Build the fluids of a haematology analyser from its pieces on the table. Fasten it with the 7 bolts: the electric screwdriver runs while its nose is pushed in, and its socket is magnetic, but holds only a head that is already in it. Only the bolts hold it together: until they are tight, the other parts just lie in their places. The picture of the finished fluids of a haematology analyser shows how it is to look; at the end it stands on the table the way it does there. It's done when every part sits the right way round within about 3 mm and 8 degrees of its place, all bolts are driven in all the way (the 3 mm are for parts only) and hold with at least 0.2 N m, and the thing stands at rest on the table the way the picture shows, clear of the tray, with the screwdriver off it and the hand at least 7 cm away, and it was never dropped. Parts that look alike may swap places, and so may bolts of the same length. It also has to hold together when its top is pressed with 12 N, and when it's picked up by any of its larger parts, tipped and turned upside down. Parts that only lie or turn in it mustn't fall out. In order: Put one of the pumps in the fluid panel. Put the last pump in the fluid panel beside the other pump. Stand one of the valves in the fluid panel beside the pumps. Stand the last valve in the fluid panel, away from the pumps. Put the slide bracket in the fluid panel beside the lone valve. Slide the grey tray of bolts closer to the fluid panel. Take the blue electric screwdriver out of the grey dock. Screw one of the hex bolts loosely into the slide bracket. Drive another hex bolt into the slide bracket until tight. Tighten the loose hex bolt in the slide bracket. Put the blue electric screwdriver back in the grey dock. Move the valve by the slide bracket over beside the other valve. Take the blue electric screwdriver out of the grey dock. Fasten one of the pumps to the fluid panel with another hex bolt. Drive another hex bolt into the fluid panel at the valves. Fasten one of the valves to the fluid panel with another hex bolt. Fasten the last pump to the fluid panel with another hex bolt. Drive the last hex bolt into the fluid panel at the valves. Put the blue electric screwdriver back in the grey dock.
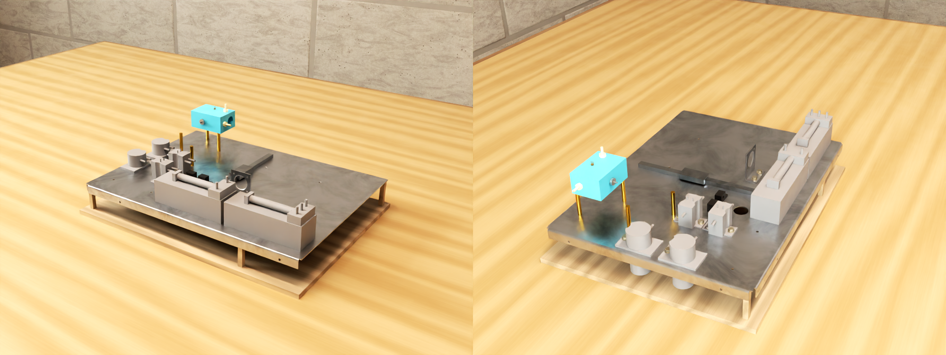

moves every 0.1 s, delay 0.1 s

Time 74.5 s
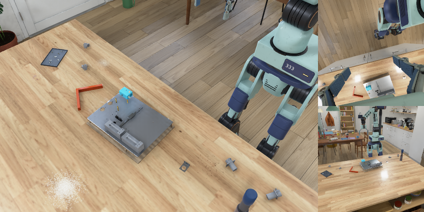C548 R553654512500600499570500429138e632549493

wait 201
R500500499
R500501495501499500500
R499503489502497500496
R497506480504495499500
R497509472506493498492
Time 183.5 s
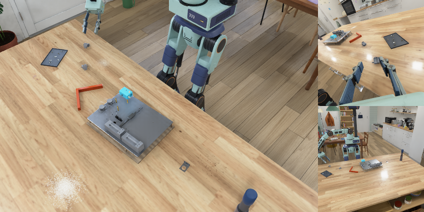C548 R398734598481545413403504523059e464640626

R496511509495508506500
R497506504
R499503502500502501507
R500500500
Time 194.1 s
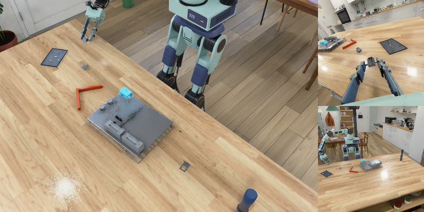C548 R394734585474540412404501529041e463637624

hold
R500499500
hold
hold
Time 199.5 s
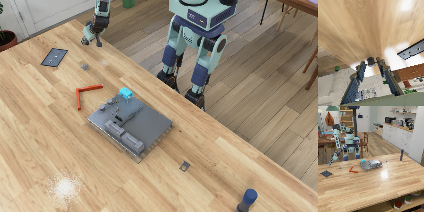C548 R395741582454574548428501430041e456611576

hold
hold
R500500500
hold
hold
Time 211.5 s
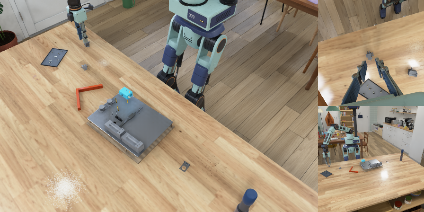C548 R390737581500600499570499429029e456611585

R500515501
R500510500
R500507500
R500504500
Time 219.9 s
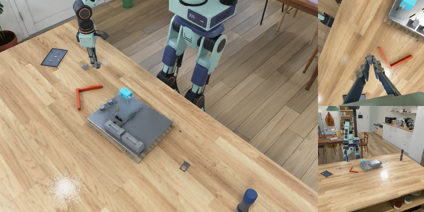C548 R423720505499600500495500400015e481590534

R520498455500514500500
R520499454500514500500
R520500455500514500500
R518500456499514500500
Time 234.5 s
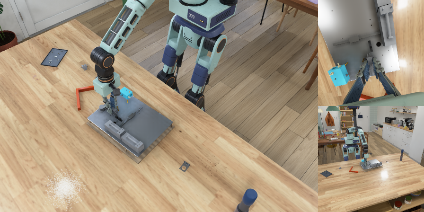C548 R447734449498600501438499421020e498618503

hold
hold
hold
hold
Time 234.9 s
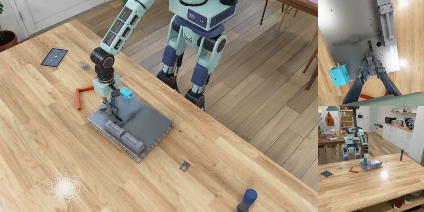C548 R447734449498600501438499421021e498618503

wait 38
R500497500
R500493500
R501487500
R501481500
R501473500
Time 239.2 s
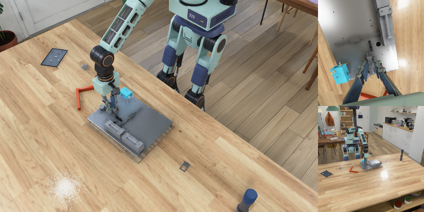C548 R447730449498600500438499421021e499614504

R500466501
R499465500
R500470500500500500500
R500477499
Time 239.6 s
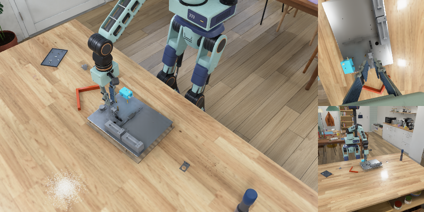C548 R447716449498600500438499421021e501605506

R500485499
R500493499
hold
R500500500
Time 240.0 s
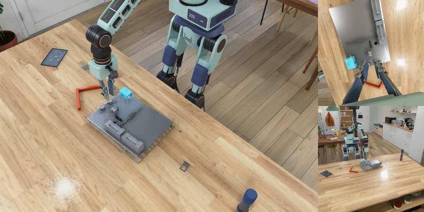C548 R447710448498600500438499421021e502603507

hold
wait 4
B501497500
B503492500
B505486500
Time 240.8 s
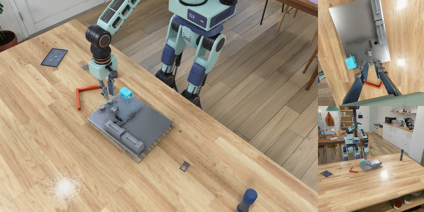C548 R446710449498600500438499421021e501603508

B507480500
B509474501
B511470501
B512468500
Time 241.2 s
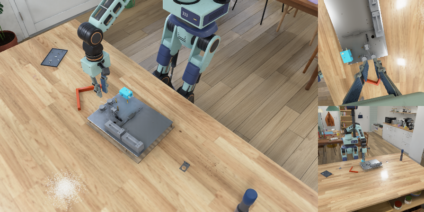C548 R436710454498600500439499421021e491603513

B512466500
B512466500
B512467501
B511470501
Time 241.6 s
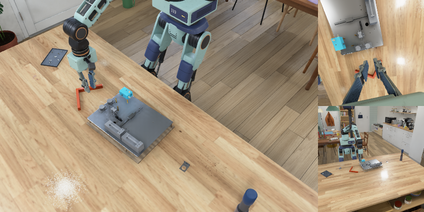C548 R421710461498600500439499421021e476603520

B510473500
B508478500
B506484500
B503490500
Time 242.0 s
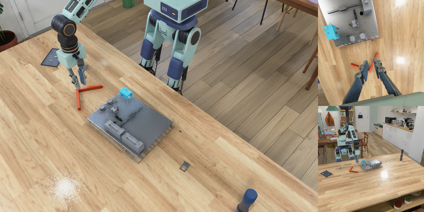C548 R412710465498600500439499421021e467603524

hold
hold
hold
hold
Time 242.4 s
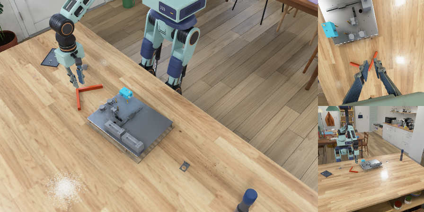C548 R412710466498600500439499421021e466603525

hold
hold
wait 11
R499500502499500500505
R499500506498501499500
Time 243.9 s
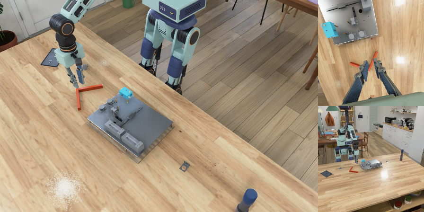C548 R411710466498600500439499421021e466603525

R497500514495502497504
R494501523492504496500
R492502533489505494505
R491504540486506491500
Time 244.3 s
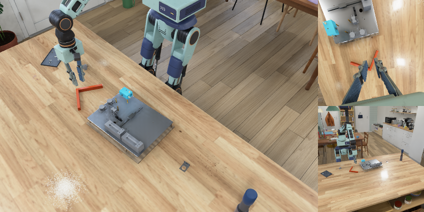C548 R410711473502600491435495424025e461594533

R489506545484506490508
R488509548484506490500
R489511547485506489503
R489512546485506488500
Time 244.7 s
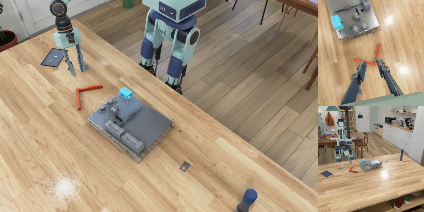C548 R405714493514594468427488432040e445588555

R489513547485506488503
R489514547485506488500
R490516546485506487507
R489518544485505487500
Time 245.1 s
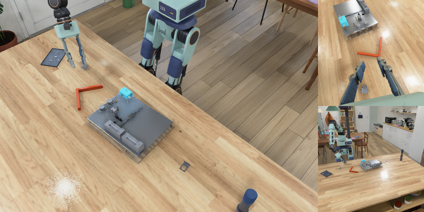C548 R400719513526580446419488442048e428596579

R490519543486505488500
R491519543487505488500
R491519544487504488500
R491520543487503488500
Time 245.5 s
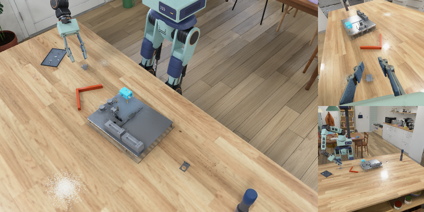C548 R395727532534562429413492451053e419615598

R491520538489503489505
R492518531491502490500
R494514522493502493500
R497510514496501496500
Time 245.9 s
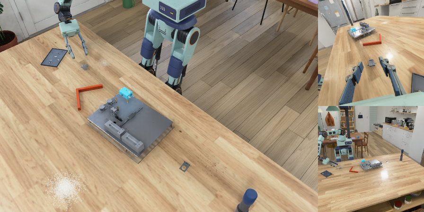C548 R391735547540544419411499455059e416637609

R499505507498501498497
R500502502
hold
hold
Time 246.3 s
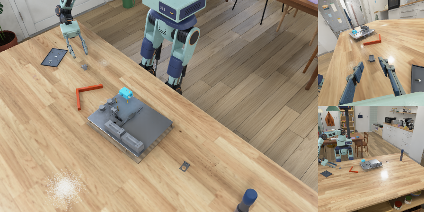C548 R390737550540540418410500456055e416640610

hold
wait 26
R500501499
R501503496
R503505492
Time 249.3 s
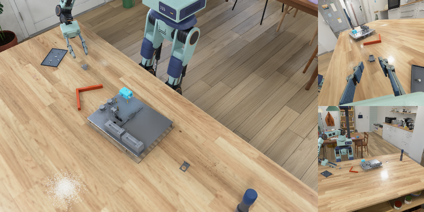C548 R390737550540540418410500456056e416640610

R506508487500499499500
R508511483
R509512480
R508510482500500500496
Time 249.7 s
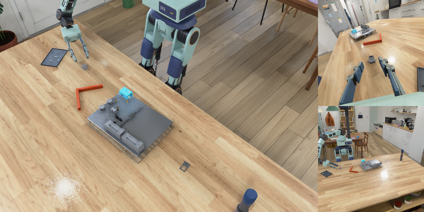C548 R393741544542540418411501455056e416643607

R506508486
R504506490500500500497
R503504493
R503503496
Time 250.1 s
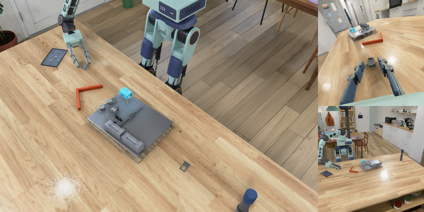C548 R396744538542539418411501455051e416645604

hold
hold
hold
hold
hold
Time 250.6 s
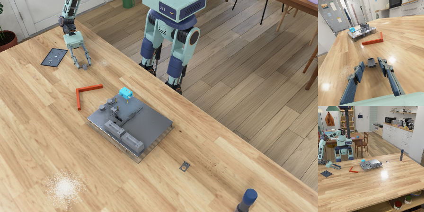C548 R396745537542540418411501455051e416645604

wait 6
R500501499
R500502499
R500503500
R500503500
R500503500
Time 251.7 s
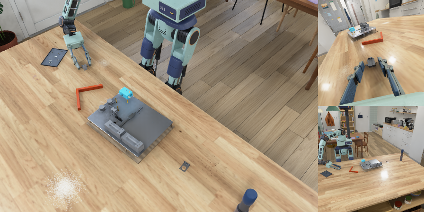C548 R396746537542539418411500455051e416646604

R500500500
hold
hold
hold
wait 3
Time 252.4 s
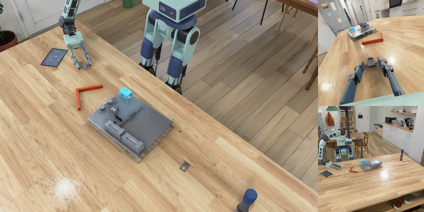C548 R396746537542540418411501455051e416645604

hold
hold
hold
R500500500500500500476
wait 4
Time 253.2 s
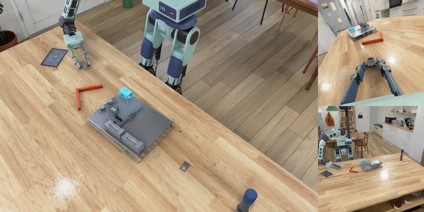C548 R396746537542540418411501455041e416645604

hold
hold
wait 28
R501497500
R501494500
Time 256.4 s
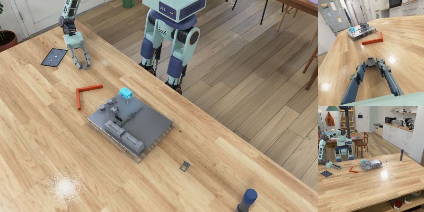C548 R396746537542540418411501455040e416645604

R500487501
R500481501
R500473501
R500467500
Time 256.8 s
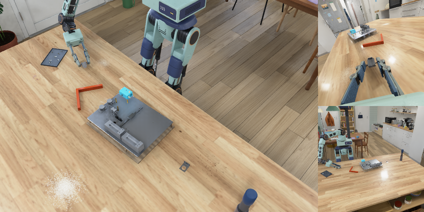C548 R397739537541540418411500455040e416636605

R500463499
R500462499
R499463499
R499462500
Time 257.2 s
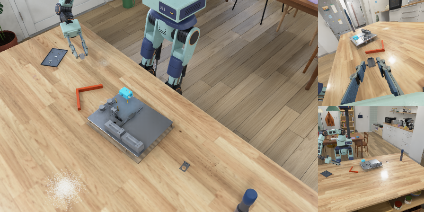C548 R397725537541540418411500455040e417625606

R500466500
R500471500
R500479500
R500486500
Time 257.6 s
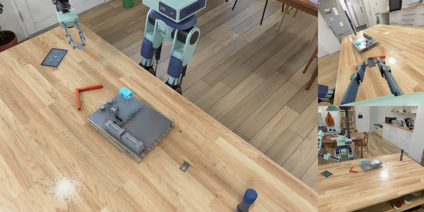C548 R396709537541540418411500455040e420611606

R500493500
R500498500
hold
hold
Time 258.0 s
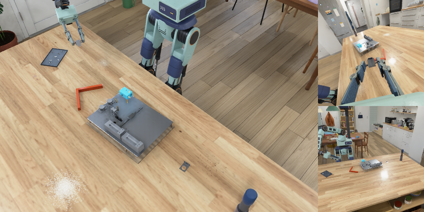C548 R397706537542540418411501455040e421610606

hold
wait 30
B500503500
B500507500
B500511500
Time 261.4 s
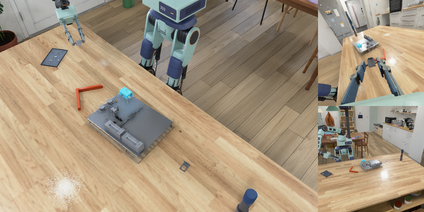C548 R397706537542540418411501455040e421610606

B500514500
B500518500
B500522500
B500525500
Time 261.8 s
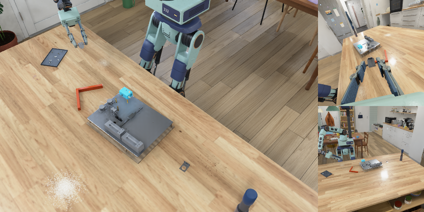C548 R403706531542540418411501455040e427610600

B500528500
B500531500
B500533500
B500534500
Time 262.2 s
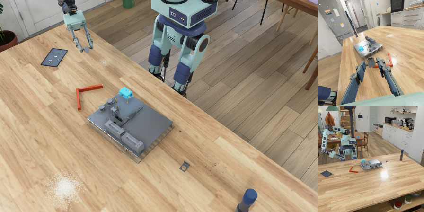C548 R412706521542540418411501455040e436610590

B499536500
B499538500
B500538500
B500538500
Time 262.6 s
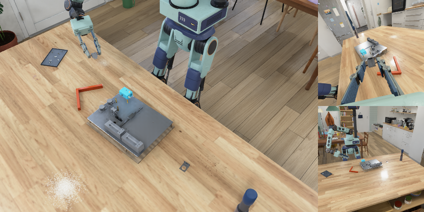C548 R422706511542540418411501455040e445610582

B500538501
B500537501
B500536500
B500534500
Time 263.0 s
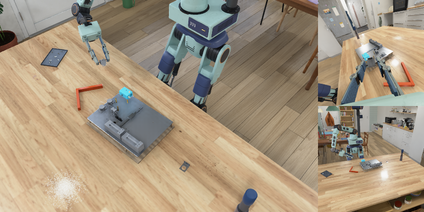C548 R435706498542540418411501455040e459610567

B500532500
B500530500
B500528500
B500525500
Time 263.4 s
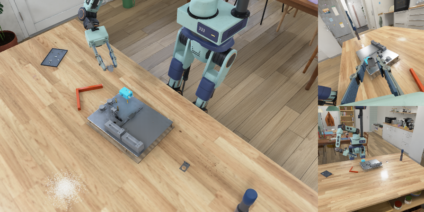C548 R444706488542540418411501455040e468610557

B500521500
B500517500
B500514500
B500510500
